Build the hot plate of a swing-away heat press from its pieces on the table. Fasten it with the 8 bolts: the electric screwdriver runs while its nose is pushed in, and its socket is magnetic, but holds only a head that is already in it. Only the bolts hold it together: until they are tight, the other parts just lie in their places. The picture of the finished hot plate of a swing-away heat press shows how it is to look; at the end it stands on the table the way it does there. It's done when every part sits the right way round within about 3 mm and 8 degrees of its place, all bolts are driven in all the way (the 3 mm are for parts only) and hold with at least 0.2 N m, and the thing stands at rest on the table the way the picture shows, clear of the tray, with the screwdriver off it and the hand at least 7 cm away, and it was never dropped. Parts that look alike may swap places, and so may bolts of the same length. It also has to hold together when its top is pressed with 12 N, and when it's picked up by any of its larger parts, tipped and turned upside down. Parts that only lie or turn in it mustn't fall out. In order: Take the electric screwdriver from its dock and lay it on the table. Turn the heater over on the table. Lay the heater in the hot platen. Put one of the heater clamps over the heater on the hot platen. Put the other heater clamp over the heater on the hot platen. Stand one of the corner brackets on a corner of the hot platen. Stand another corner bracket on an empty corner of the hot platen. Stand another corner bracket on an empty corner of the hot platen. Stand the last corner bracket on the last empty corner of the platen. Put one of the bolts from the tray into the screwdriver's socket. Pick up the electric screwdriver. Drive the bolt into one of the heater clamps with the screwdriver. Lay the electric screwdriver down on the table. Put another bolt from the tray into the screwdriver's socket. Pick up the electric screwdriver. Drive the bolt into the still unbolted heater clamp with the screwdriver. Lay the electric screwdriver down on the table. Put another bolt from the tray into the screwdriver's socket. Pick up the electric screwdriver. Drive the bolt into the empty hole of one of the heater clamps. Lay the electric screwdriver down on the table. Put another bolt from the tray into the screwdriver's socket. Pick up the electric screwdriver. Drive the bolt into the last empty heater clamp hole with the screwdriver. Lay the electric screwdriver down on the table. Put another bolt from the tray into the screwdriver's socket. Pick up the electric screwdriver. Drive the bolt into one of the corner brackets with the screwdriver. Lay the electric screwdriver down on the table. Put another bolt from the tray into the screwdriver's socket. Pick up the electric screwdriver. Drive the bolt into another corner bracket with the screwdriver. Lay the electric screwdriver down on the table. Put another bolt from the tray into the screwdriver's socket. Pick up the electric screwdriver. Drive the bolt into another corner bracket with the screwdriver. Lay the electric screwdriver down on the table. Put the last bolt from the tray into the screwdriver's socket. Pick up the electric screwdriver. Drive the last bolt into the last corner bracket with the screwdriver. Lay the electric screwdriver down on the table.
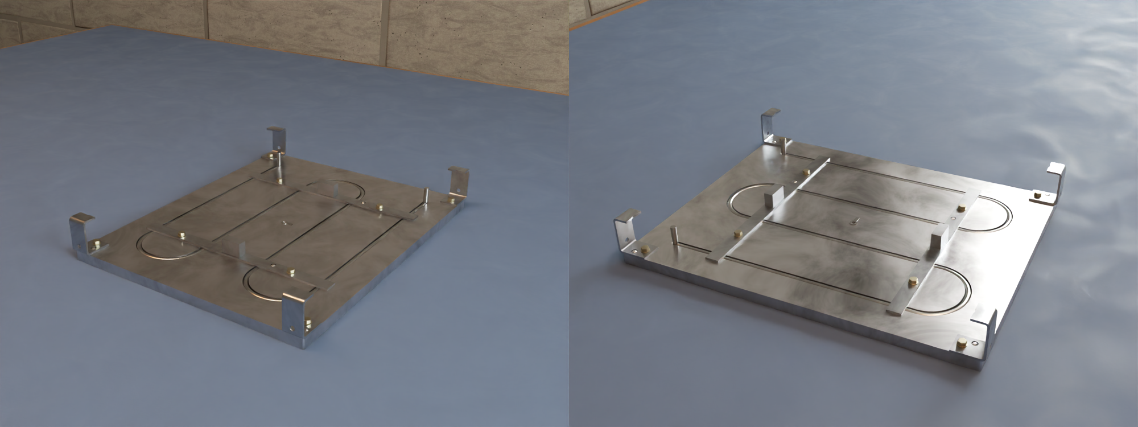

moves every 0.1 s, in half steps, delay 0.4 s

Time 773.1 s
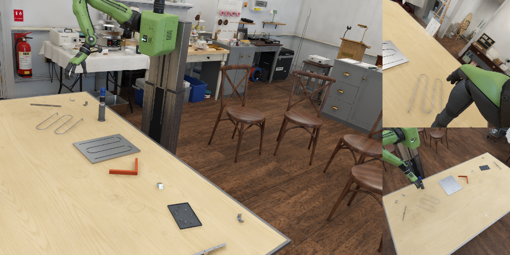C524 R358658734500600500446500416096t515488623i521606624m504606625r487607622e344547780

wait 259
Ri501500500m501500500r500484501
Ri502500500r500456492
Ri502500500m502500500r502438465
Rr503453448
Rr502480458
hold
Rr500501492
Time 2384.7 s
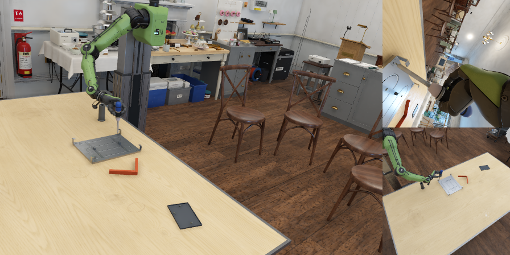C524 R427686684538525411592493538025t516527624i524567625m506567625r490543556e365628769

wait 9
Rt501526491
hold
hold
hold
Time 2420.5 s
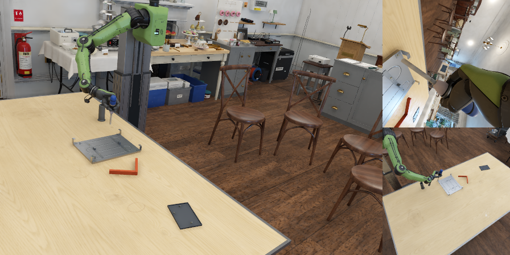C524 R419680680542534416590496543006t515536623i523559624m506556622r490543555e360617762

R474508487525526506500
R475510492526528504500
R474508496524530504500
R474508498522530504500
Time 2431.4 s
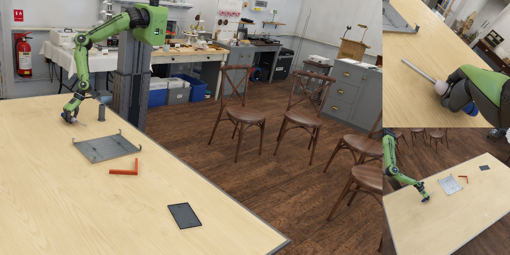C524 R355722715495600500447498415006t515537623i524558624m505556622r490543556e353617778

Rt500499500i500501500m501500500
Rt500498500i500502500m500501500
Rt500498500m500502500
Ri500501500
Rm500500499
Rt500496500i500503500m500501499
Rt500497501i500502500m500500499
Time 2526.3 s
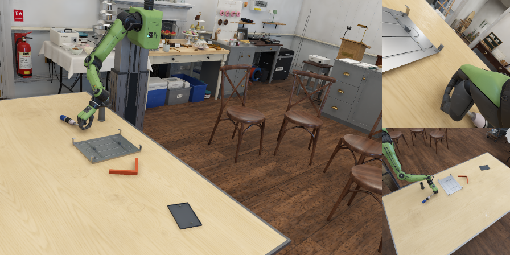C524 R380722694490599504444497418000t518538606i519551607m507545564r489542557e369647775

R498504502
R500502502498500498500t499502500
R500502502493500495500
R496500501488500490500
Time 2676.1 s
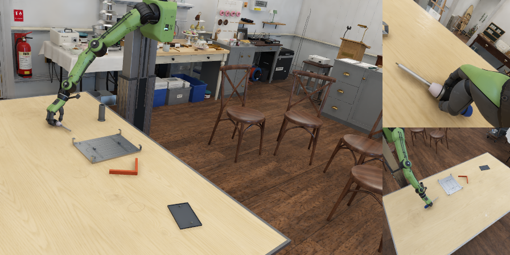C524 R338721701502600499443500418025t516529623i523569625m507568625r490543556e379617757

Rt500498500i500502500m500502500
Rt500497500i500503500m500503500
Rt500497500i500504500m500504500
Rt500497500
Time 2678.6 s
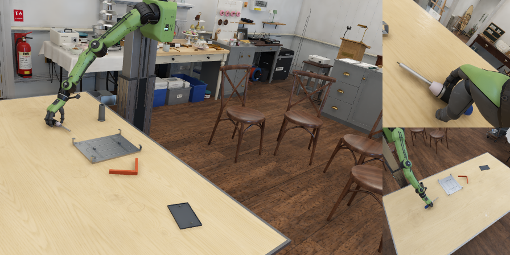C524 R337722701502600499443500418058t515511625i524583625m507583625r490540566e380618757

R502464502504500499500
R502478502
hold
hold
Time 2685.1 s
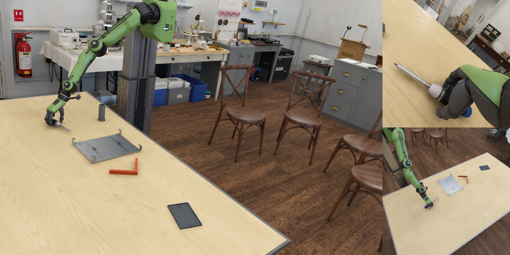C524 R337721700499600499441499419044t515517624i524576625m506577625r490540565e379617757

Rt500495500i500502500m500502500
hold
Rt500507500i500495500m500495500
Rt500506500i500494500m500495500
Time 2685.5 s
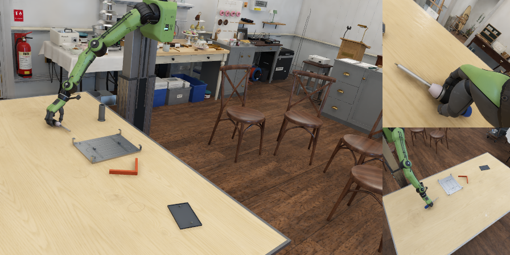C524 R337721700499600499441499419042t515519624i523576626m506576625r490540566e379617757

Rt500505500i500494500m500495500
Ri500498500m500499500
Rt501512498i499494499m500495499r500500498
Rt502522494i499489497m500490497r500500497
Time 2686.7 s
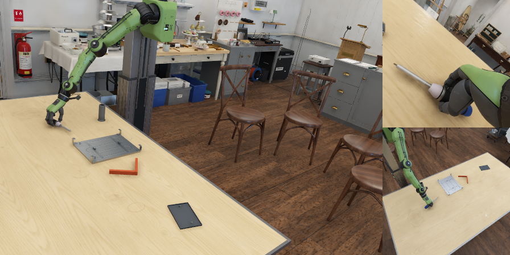C524 R337721700499600499441499419027t515526624i523568625m506569625r490540561e379617757

Rr500501498
hold
Rm499487495r499501499
hold
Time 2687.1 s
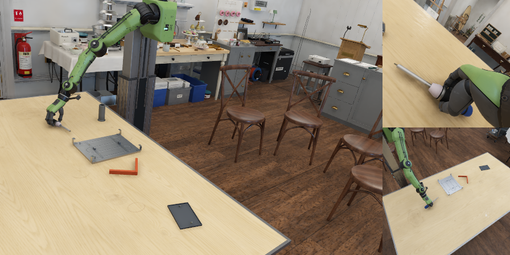C524 R337721700499600499441499419026t515527623i524568625m507568624r490541558e379617757

hold
Rr500501500
hold
R500494500
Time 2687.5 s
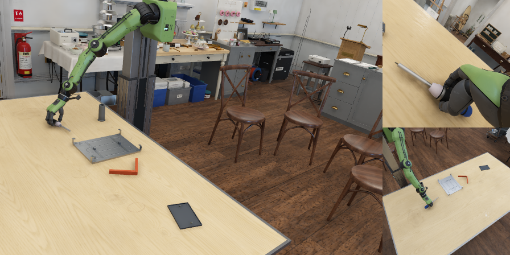C524 R337721700499600499441499419026t515528624i523568625m506568625r490542556e379617757

R500486500
R500476500
R500466500502500500500
R500462502
R500466502
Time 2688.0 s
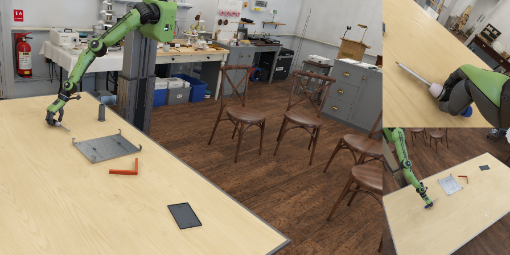C524 R337721700499600499441499419025t515528624i523568625m506568625r489543556e379617757

R502476502
R502486500
R502494500500500500500
Rt502526490
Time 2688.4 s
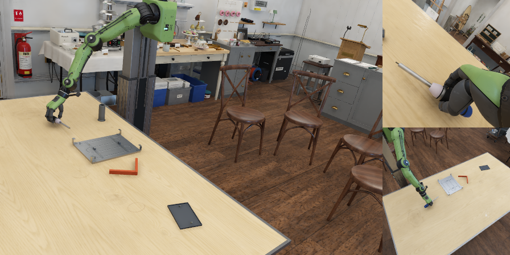C524 R337715700499600500441499419025t516528624i523568625m506568625r489543556e372609758

hold
Ri499486496
Rt502526491
hold
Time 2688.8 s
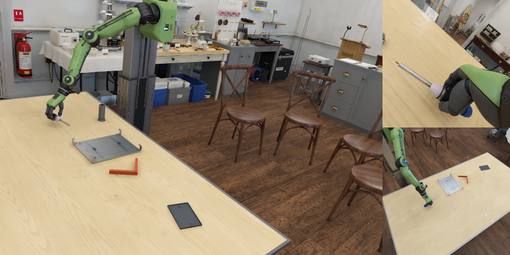C524 R337712700499600501441500419025t516528624i523568625m506568625r489543556e369605758

hold
hold
hold
hold
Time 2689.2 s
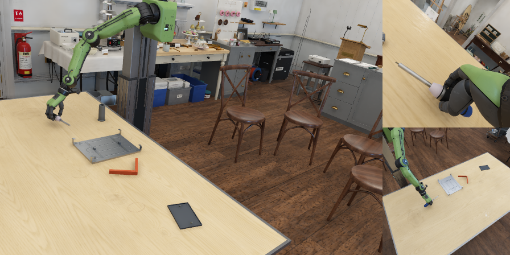C524 R337712700499600501441500419025t515528623i523568625m506568625r489543556e369605758

hold
hold
hold
hold
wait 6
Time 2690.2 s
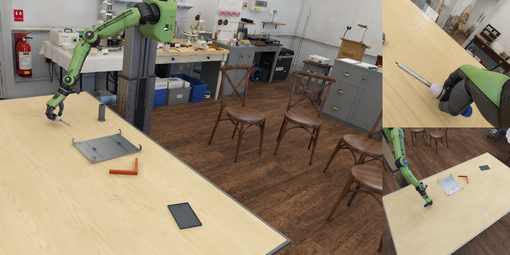C524 R337712700499600501441500419025t515528624i523568625m506568625r489543556e369605758

hold
Rt501526490
hold
hold
Rt502526491
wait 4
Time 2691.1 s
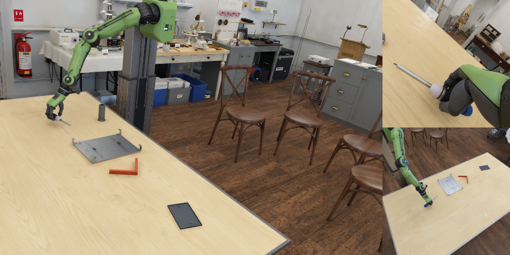C524 R337712700499600501441500419025t514528623i523568625m506568625r489543556e369605758

hold
hold
Rt503526491
hold
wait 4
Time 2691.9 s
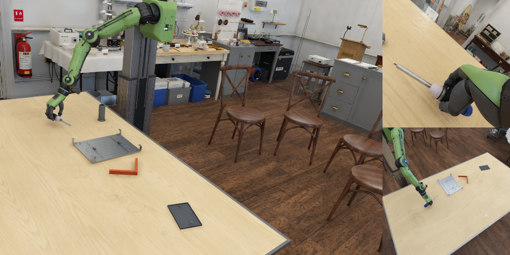C524 R337712700499600501441500419025t515528624i523567625m506568625r489543556e369605758

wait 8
R500494502
R498478502500502500500
R498458502502502500500
R513460486504490503500
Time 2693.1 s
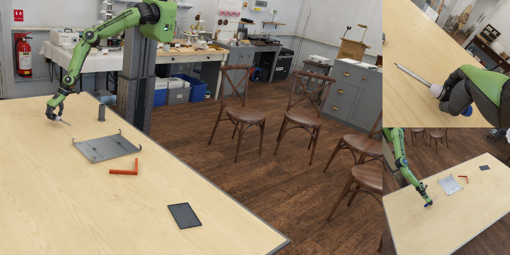C524 R337712700499600501441500419025t515528624i523567625m506568625r489543556e369605758

R530474467505474505500
R541488460505466507500
R540494466507464507500
R540496470507462507500
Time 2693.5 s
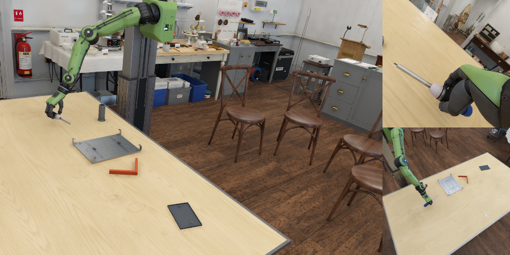C524 R337708700499600501440500420025t515528624i523567625m506568625r489543556e367600757

R537494472505462507500
R536494470505462509500t503527491
R536492468503462509500
R538492468503462509500
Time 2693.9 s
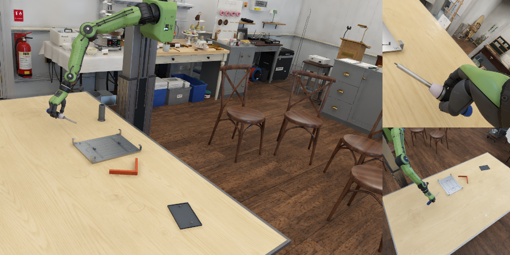C524 R343705693494600505459502409025t515528624i523567625m506568625r489543556e367596752

R540492468501464508500
R540490468499464508500t503527490
R540490468499462508500
R542490469499462508500
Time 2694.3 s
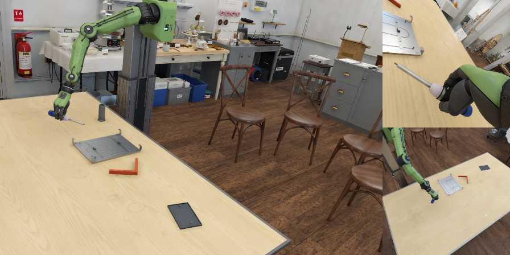C524 R350704687486599506485503401025t515528624i523567625m506568625r489543556e368596749

R544490471497464508500
R544488471496464510500
R544488471494462509500
R544488471494462509500
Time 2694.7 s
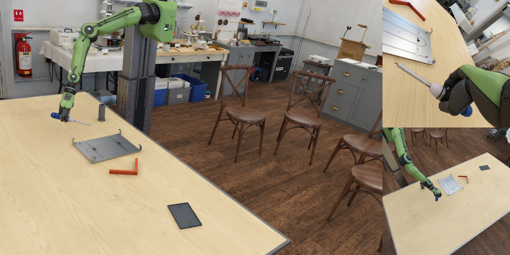C524 R358703680479598501512504401025t515528624i523568625m506568625r489543556e370596746

R541488475495464507500
R545486475493464507500
R545486475492464509500
R545486475490464509500
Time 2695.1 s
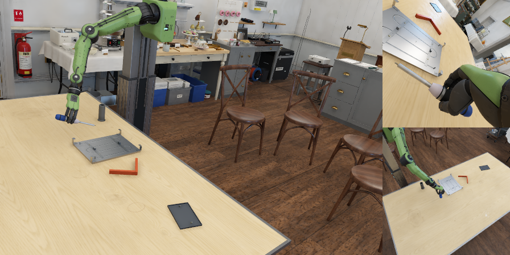C524 R367701673473596493538503407025t515528624i523568625m506568625r489543556e371596744

R543486477490464509500
R545486477489464506500
R548484478487464506500
R548484480487464506500
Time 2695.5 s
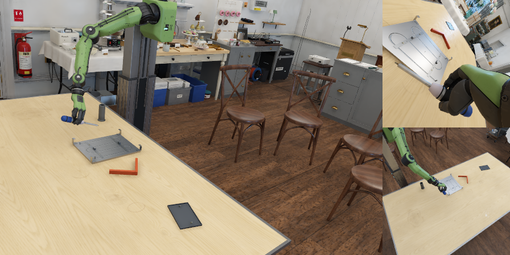C524 R375698667471594481560502420025t515528624i523568625m506568625r489543556e373597741

R548482480485464506500
R548482480485466506500
R550482482483466505500
R551482484481466505500
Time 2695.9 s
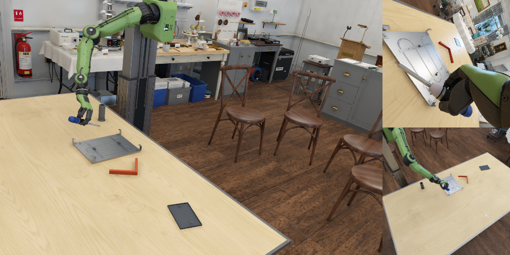C524 R384695661473590466579500439025t516528624i523568625m506568625r489543556e374598740

R553482487481466505500
R555482489479468503500
R554482491480470501500
R544486493482476501500
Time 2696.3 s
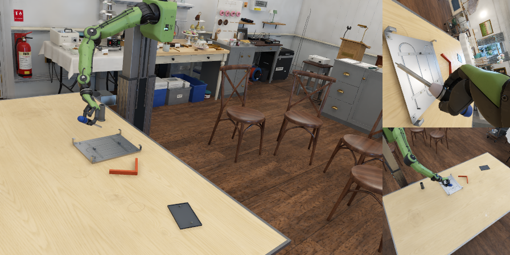C524 R395692656480584450592499460025t516528624i523568625m506568625r489543556e376599739

R535486496486480500500
R531488497488484500500
R533488498488486500500
R533490498486486500500
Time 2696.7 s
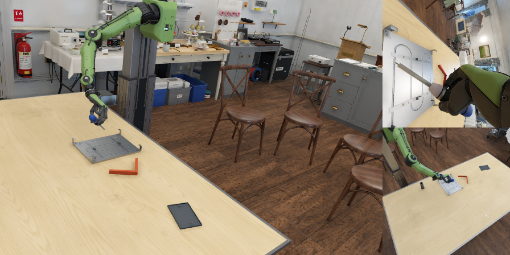C524 R406688653491575435599497483025t516528624i523568625m506568625r489543556e378601738

R531490499486486498500
R530490501486486498500
R530490501486486498500
R530490501486488498500
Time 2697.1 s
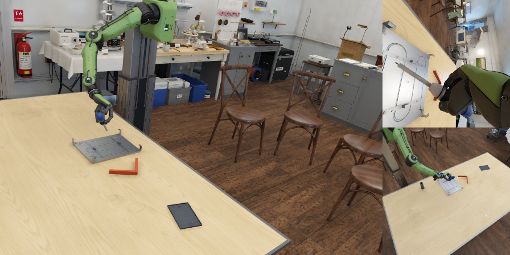C524 R414685651499569427600497496025t516528624i523568625m506568625r489543556e379603738

R532490501486488498500t501526491
R534490504486488498500
R536488504486488498500
R536490504484488497500
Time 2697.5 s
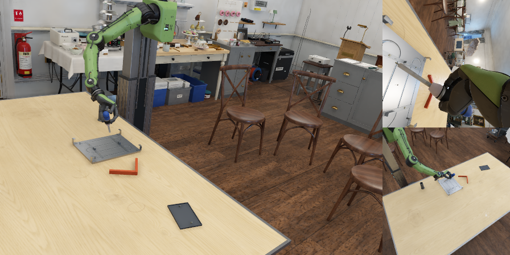C524 R420683651508561421600496507025t516528624i523568625m506568625r489543556e381606739

R535492506485488495500i499486497
R535492508485490495500
R535490506485490495500t501526490
R537492508485490495500i498486496
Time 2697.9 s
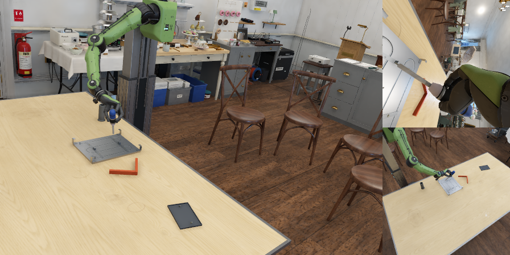C524 R427681651516553417599495516025t516528624i523568625m506568625r489543556e382609739

R537492510485490495500
R538494513483492493500
R538494513483492493500
R542494513481492493500
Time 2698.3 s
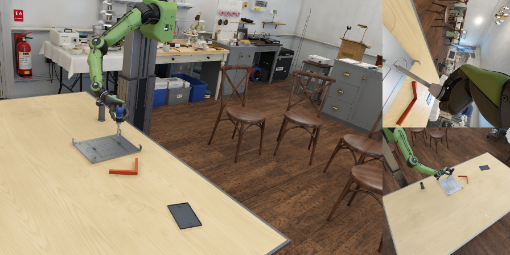C524 R435679652524542413597495524025t516528624i524568626m506568625r489543556e385612740

R544494516481492493500
R532496512489496496500t502525491
hold
hold
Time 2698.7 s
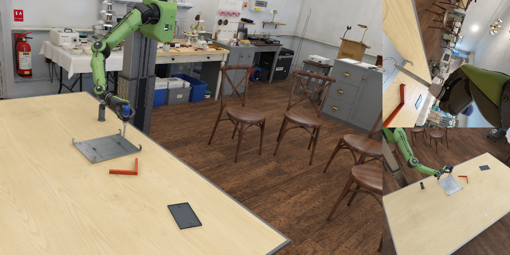C524 R443678654531531410595494531024t515529624i524568626m506568625r489543556e388617742

hold
hold
hold
hold
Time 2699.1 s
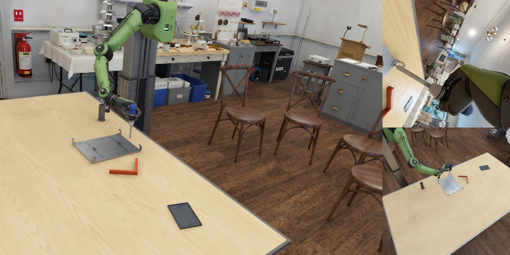C524 R450677656535522409594494534024t516529624i524568626m506568625r489543556e391621744

hold
R500498502498500500500
hold
hold
R502498500
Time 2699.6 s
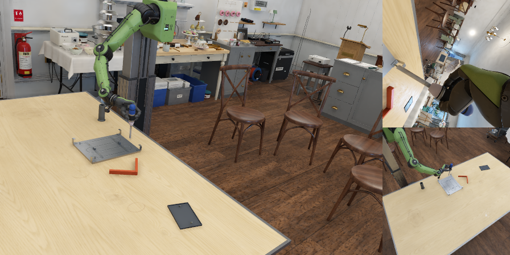C524 R450677656535522409594494534024t516529624i524568626m506568625r489543556e391621744

hold
hold
hold
hold
hold
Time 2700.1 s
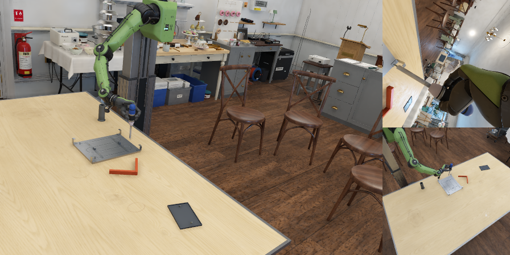C524 R450677656535521409594494535024t516529624i524568626m506568625r489543556e391621744

R502500500
R505502493502504502500
R511504484503510505500
R519508471505518505500
R525514464507524507500
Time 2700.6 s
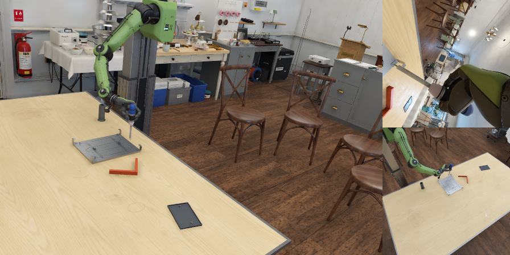C524 R450677656535521409594494535024t516529624i524568626m506568625r489543556e391621744

R532516465505524505500
R537516472504520503500i498485495
R536518482502516502500
R530518489501512504500
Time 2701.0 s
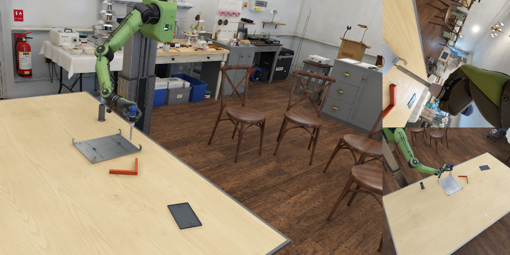C524 R451678652528524407596496528024t516529624i524568626m506568625r489543556e393622743

R523516496499508504500i498486496
R518514501500504502500
R514510502500504502500
R510508502
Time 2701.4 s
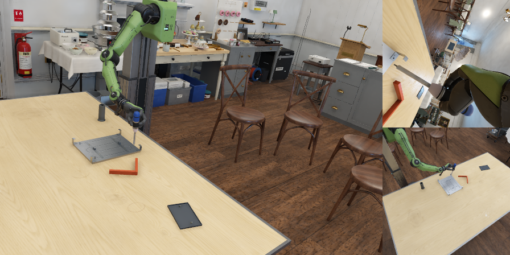C524 R458682646513527405599498513024t516528624i524567625m506568624r489543556e402628743

hold
R504500503
R502498502
hold
